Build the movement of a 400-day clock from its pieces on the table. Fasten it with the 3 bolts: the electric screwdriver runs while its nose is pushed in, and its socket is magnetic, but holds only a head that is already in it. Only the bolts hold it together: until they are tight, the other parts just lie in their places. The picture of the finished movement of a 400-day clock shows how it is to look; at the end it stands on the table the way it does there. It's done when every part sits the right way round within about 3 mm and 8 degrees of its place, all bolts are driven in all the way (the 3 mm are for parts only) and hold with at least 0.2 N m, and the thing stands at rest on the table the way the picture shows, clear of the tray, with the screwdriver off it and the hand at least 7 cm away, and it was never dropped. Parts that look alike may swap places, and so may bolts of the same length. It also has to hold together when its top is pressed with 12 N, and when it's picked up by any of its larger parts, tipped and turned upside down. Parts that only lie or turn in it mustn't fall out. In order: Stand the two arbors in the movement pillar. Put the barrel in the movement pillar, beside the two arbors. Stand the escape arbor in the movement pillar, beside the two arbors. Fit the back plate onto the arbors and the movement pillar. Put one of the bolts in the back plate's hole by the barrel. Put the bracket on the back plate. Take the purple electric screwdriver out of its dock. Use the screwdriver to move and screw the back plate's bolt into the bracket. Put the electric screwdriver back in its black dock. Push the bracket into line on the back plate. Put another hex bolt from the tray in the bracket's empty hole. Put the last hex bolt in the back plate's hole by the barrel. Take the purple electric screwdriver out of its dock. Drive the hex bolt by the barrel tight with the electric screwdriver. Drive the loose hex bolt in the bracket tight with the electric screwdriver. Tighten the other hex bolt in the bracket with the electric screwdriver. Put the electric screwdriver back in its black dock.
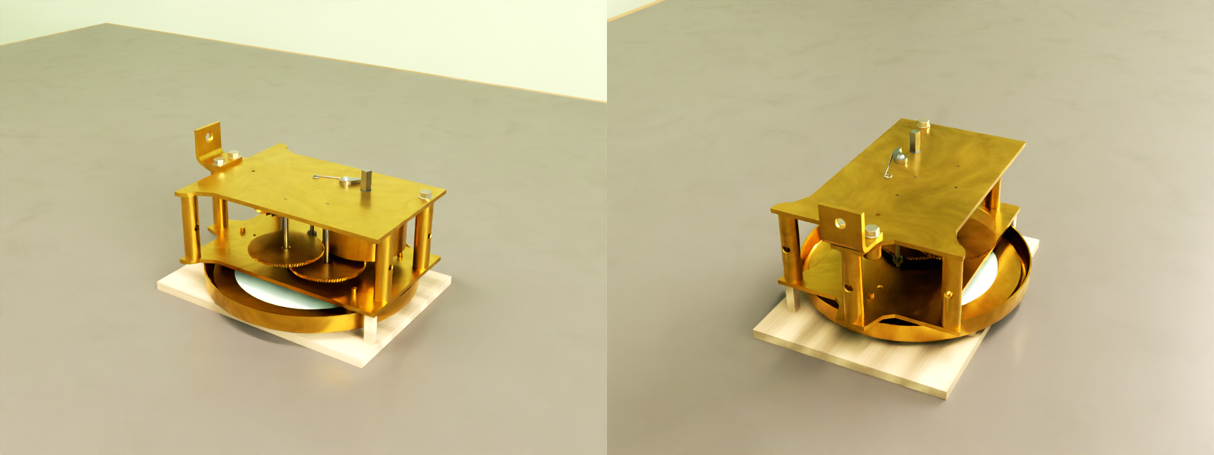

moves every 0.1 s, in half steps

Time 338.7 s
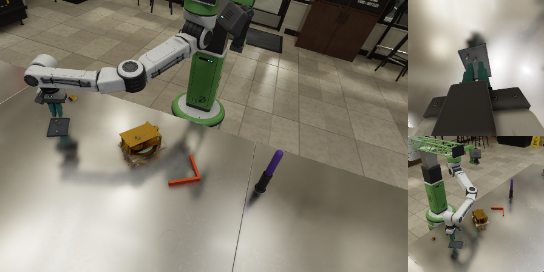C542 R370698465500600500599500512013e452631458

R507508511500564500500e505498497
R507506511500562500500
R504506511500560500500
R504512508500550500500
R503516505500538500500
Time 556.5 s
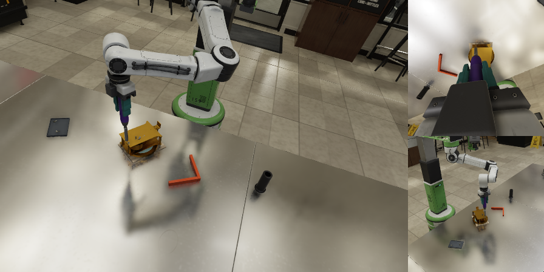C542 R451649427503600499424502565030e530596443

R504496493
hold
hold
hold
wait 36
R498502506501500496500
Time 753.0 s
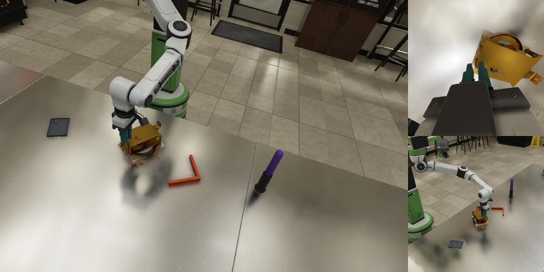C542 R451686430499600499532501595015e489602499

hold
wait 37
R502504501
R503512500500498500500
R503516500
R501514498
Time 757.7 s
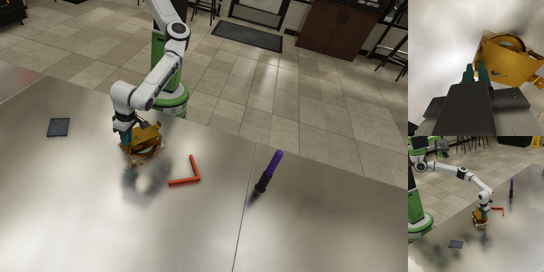C542 R451690430499600499531501595015e488604499

hold
hold
hold
hold
hold
hold
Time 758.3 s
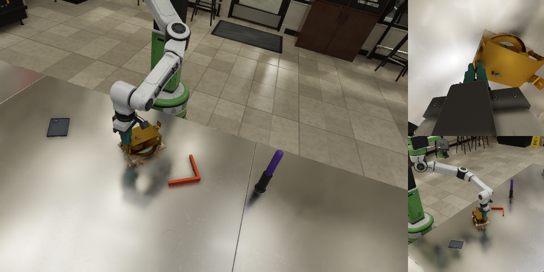C542 R451690430499600499531501595008e488604499

hold
hold
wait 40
R500498500
R500490500
R499480502
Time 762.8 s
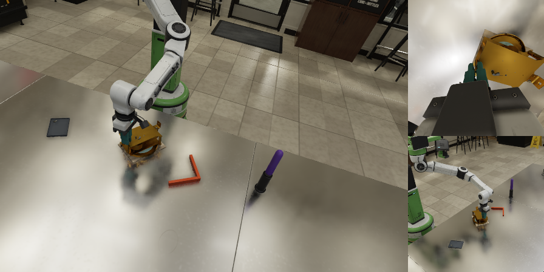C542 R451689430499600499531501595008e488604499

R500468503
R503458505
R516452521502494501500
R533454544500488503500e558472536
R550464568499482502500
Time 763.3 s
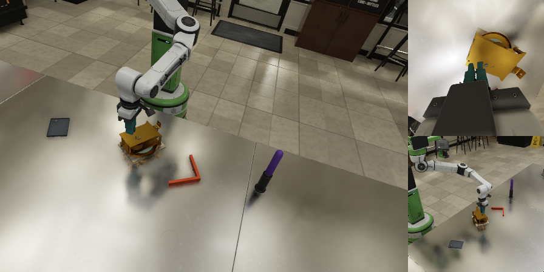C542 R456678436499600499525502597008e497599503

R558476583497480503500
R558492589497478503500
R560504587499478504500e567502588
R546524570500482503500
R531538547500488503500
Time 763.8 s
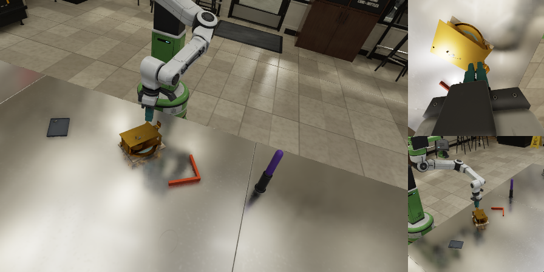C542 R470679457496600496507504600008e515598524

R515542526
R508534509
R503522503
hold
hold
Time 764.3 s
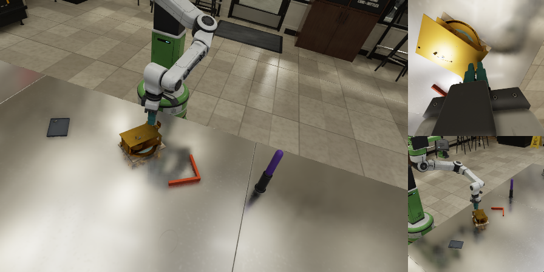C542 R472685459496600496506504600008e516603528

hold
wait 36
R500500500501500498500
R502504501505500497500
R505506504507500495500
R503506503505500497500
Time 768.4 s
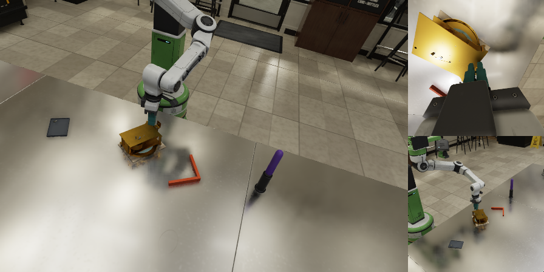C542 R472686459498600499506501600008e515602526

R502504501
R500504500
hold
R499502502
R499504502
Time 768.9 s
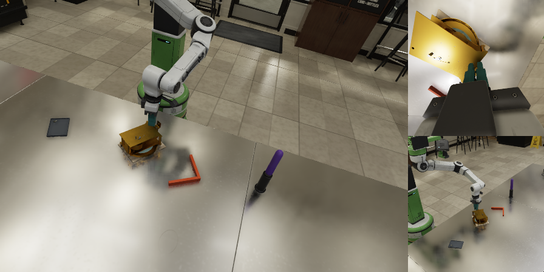C542 R472687459498600500506500600008e514603525

R502504501
R503504500
hold
R500502500
R500502500
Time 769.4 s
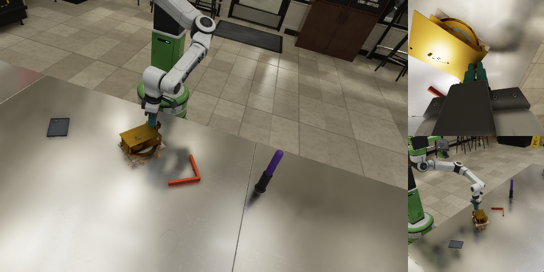C542 R472688459498600500506500600008e514603525

R499504502
hold
R498502499
hold
R500500500
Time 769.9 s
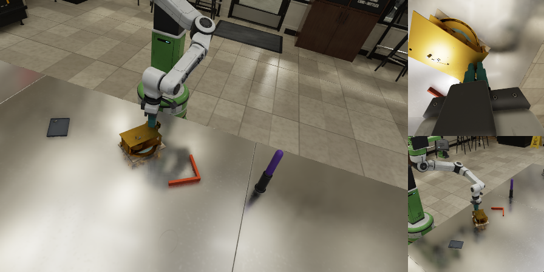C542 R472689459498600500506500600008e514604525

hold
hold
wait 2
R500500500500500500514
R500500500500500500505
hold
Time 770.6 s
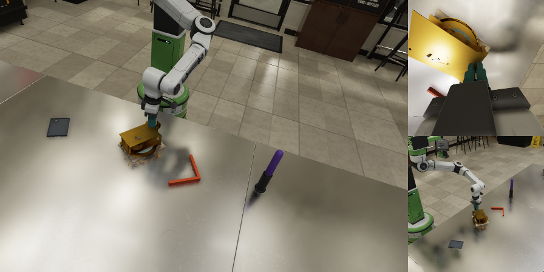C542 R472689459498600500506500600008e514604525

hold
hold
hold
hold
hold
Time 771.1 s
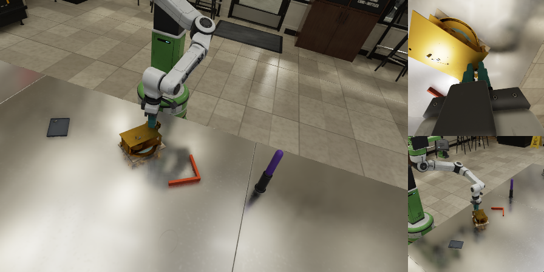C542 R472689459498600500506500600013e514604525

hold
hold
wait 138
R500496500
R500484500
R492472501500502500496
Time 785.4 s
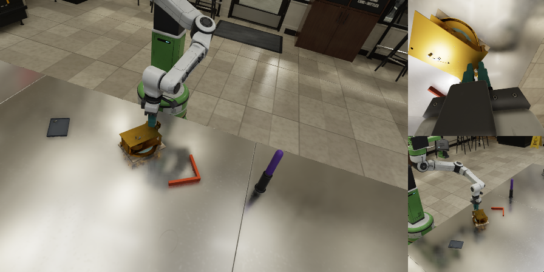C542 R472687459499600500506500600013e514603525

R471472504493514502500e504482498
R442482506488528505500
R419500512481542504506
R401514515476550503500
R392516516475556502500
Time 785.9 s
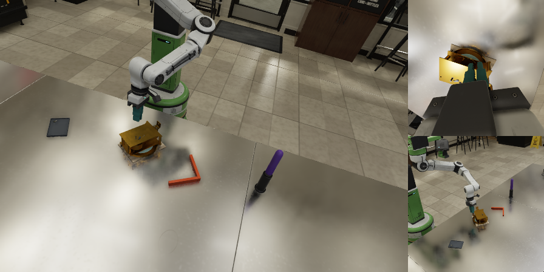C542 R453686462493599486538515591009e514603525

R389514513473556501500e479512475
R391514515470556498500
R391514515470556495500
R391512518470554493500
R388514518468552491500
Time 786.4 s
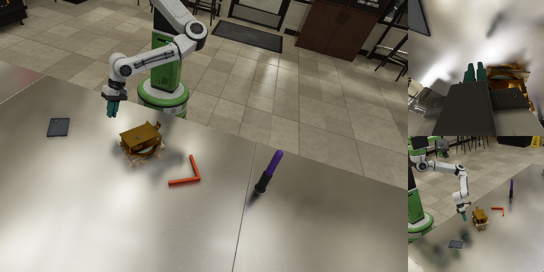C542 R427689465486594468575531559009e506607517

R389516516468552488500
R389518513468552486500
R389518513466550484500
R391516515465548483500
R392514516464546480500e411534456
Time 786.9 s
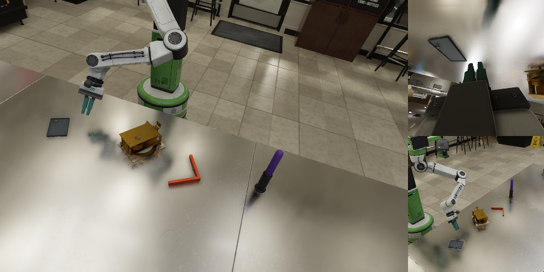C542 R395694470477582447596529503009e488614503

R394514517464546477500
R395512516463542476500
R401510515465538476500
R417514514470530480500
R440520509477522483500
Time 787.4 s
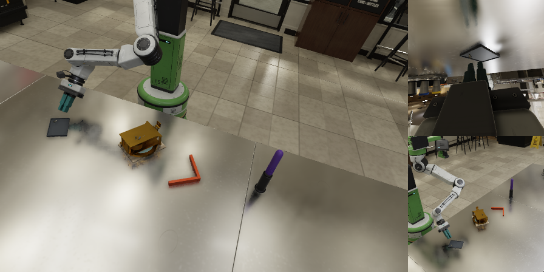C542 R370698474472569433594504465009e461620494

R466522500486512491500
R487520494
R497512495
hold
hold
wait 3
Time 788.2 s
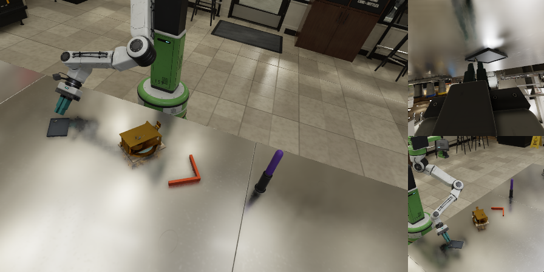C542 R367702473471567431592501462009e455623494

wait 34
R500498497
R498498493501502498500
R495498490
R495498490
R495498490
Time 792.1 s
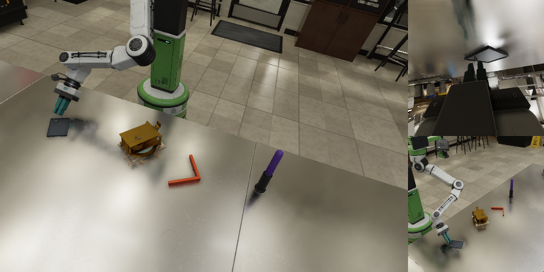C542 R366702471471567432592500461009e454622493

R496500489500502500500
R496502489
R495502490
R493502489
R493502489
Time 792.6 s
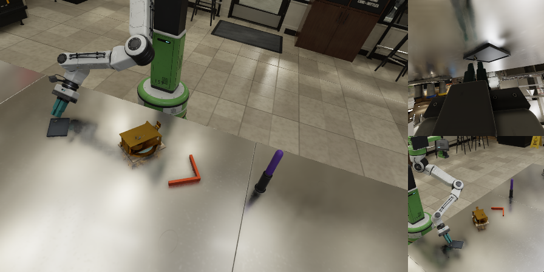C542 R364702469470568432592500460009e453621492

R495502490500502500500
R495500490
R496502492
R498506496
R498510499
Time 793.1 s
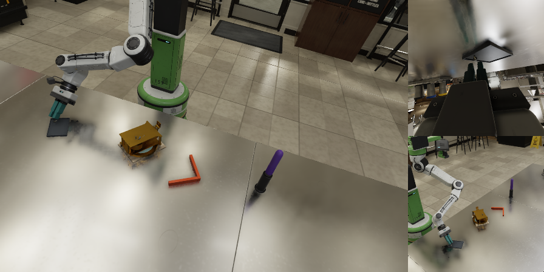C542 R363703466470568433591500459009e452621492

R500512500
R500510500
R500506500
R500504500
R500506500
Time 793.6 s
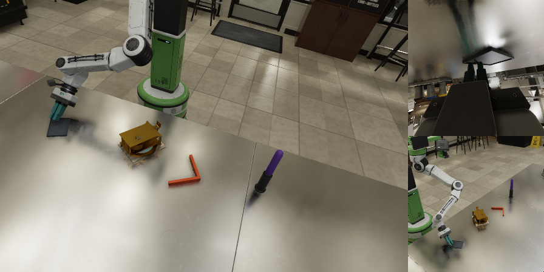C542 R363706466470567433591500459009e451622493

R500506500
R500506500
hold
R500504500
hold
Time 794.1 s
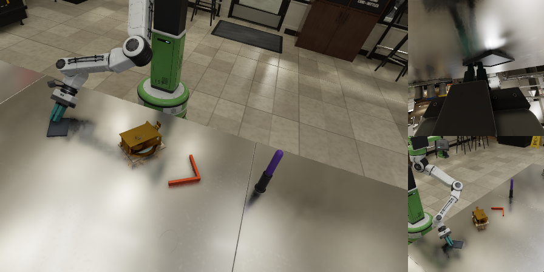C542 R363707466470567432591500459009e451623493

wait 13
R502500501
hold
hold
R500500500500500500491
hold
hold
hold
hold
hold
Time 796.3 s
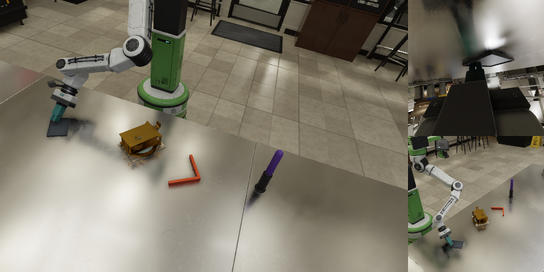C542 R363707466470567432591500459003e451623493

hold
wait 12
R500490500
R502478501
R503470500503490500500
R501470498506478500500
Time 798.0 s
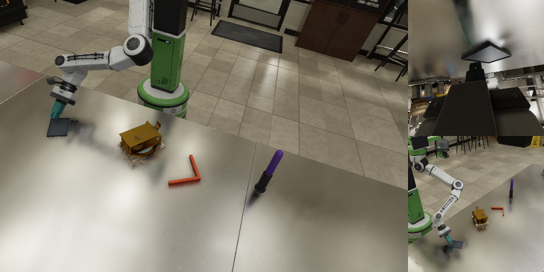C542 R364702466473568432593501464003e452621492

R501480498507464498500
R501492498508450496500
R501498498505442497500
R501498498501440498500
R503498500496442499500
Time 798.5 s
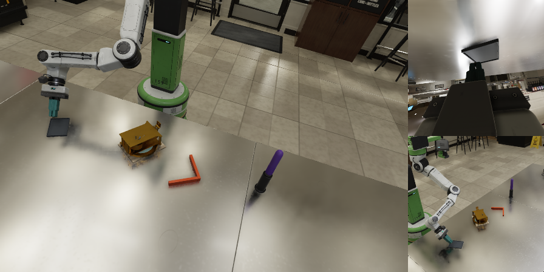C542 R364701465503572431600500505003e440629496

R504498501493446496500
R503508500490458497500
R501518498491470498500
R500524500496484499500
R502522501
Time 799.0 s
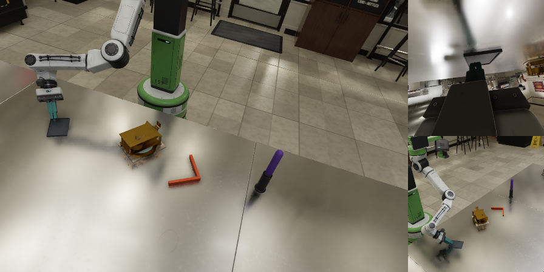C542 R365704465529568432592499538003e426634502

R502514501
hold
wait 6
R500500500
R500504500
R500506500
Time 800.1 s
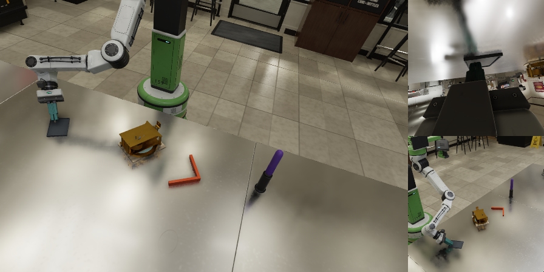C542 R365706465528568432592500538003e426635502

R499506502
R500504500
R500502500
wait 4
R500500500500500500514
R500500500500500500507
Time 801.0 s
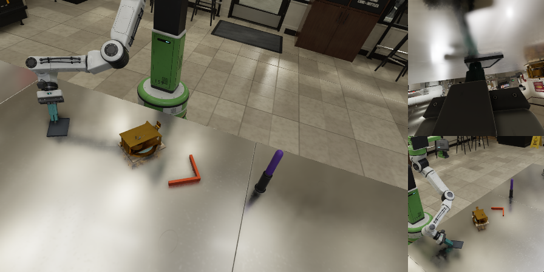C542 R365707465528567432592500538003e426635503

hold
hold
hold
hold
hold
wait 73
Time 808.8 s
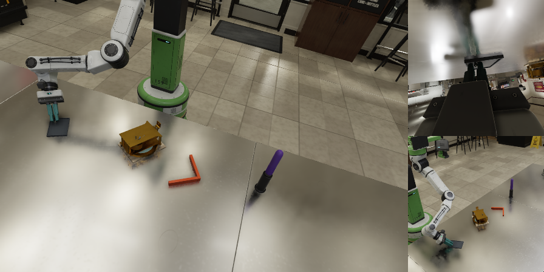C542 R365707465528567432592500538009e426635503

R502494501
R502482501
R500472503503500503503
R499466504513500506500
R498472506527500512500
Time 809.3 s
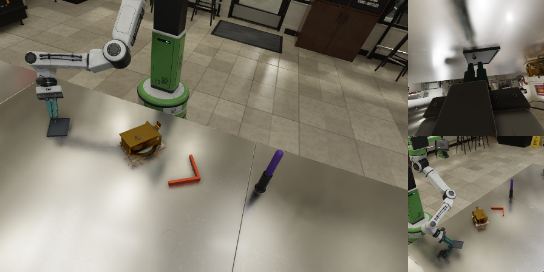C542 R365701466526573436593500538011e428634501

R496486507541500516500
R494498510550500521500
R492500512556500524500
R494498513556500524500
R494496513553500524500
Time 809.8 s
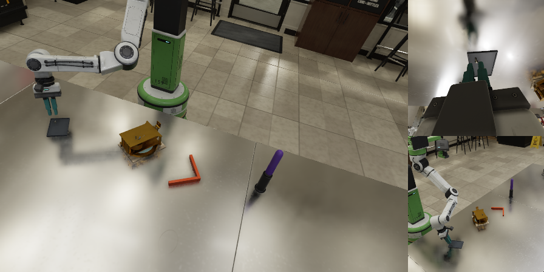C542 R363700469510597476593500538012e438634500

R495500512546500520500
R497508510537500515500
R499514504525500511500
R503518497
R504516495503500503500
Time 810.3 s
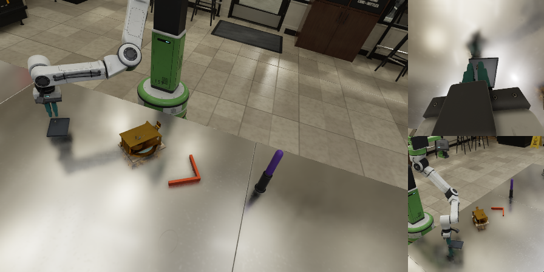C542 R363703470499600500592501538012e439636502

hold
hold
hold
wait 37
R501500496
R504500493
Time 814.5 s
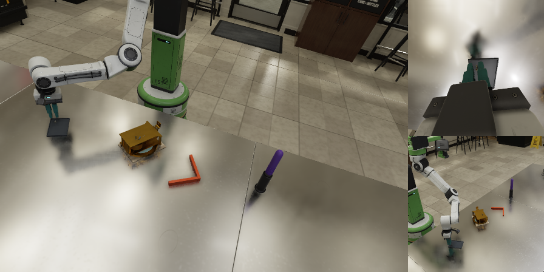C542 R363703470499600500592501538012e440636502

R503500490500502500500
R506500490
R506500490
R505500488
R503502490501502498500
